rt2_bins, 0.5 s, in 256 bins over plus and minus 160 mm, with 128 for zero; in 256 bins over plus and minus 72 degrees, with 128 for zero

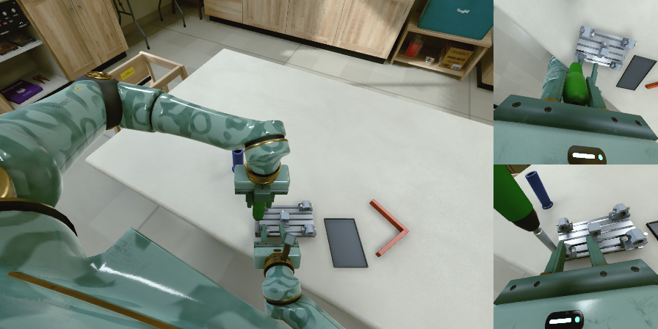R 375 113 61, 77 45 -46, 50 -86 0, 39. L 362 156 200, 0 1 -100, 50 -87 -1, 36. Base. Camera 98 38 718, 53 31 -79, 50 -87 0

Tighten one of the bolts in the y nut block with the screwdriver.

0 128 128 128 128 128 128 165 128 128 128 128 128 128 195 128 128 128
